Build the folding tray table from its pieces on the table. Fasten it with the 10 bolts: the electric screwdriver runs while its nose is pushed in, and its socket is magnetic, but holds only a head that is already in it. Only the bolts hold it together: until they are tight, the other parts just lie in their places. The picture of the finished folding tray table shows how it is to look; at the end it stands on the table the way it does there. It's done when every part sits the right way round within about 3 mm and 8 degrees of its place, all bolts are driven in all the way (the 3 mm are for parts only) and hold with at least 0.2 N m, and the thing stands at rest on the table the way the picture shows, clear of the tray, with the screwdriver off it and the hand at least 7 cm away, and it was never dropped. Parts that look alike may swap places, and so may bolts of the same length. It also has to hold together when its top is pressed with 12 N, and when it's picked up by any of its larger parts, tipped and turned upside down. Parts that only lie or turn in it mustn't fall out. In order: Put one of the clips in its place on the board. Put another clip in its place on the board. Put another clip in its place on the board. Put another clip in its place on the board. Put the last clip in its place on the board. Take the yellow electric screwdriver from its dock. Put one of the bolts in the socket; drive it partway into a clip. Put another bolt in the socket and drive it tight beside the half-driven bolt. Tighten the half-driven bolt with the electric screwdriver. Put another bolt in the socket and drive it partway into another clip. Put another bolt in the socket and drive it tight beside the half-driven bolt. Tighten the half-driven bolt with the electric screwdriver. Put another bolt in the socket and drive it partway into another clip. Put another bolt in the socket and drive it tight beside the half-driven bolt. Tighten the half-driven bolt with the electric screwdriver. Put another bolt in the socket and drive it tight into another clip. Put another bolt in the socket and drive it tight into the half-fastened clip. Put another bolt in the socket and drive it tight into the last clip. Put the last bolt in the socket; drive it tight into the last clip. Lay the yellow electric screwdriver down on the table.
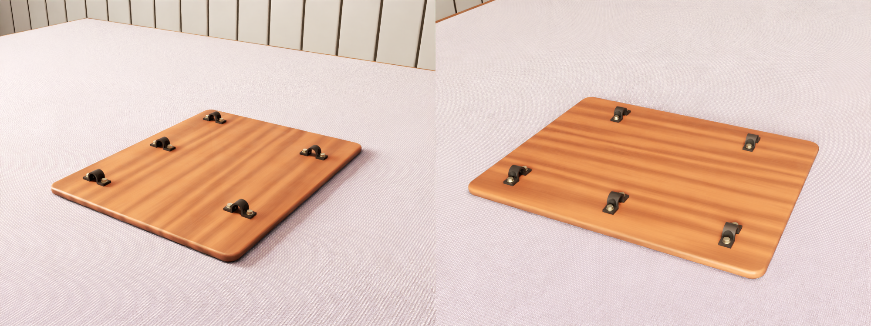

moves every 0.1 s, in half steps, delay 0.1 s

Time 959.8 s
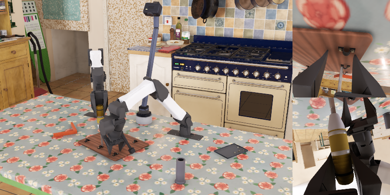C518 R442656669515540410599495514036 L456704654472585545417502444056

hold
hold
hold
hold
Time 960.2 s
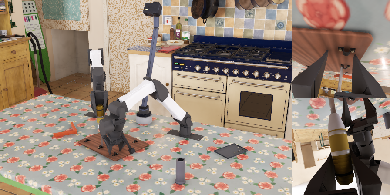C518 R442656669515540410599495514036 L456704654472585545417502444056

hold
hold
hold
hold
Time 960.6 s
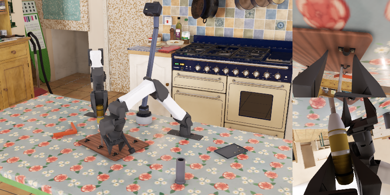C518 R442656669515540410599495514036 L456704654472585545417502444056

R501448474
hold
hold
hold
